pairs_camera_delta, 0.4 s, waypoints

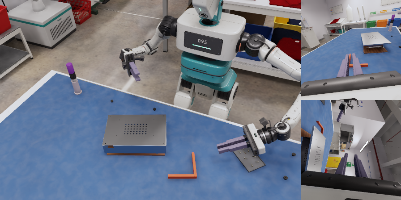R -67 -122 1326, 31 55 -78, -9 -79 -60, 24. L 301 209 1116, -93 31 19, -9 -69 72, 12. Base. Camera 1111, -5 -71 -70

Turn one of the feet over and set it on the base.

R: position x=-4 y=+2 z=+5 rotation rx=+0.0 ry=-2.7 rz=+1.3 | L: position x=+0 y=+0 z=+0 | base forward=+0 left=+0 turn_left=+0.0
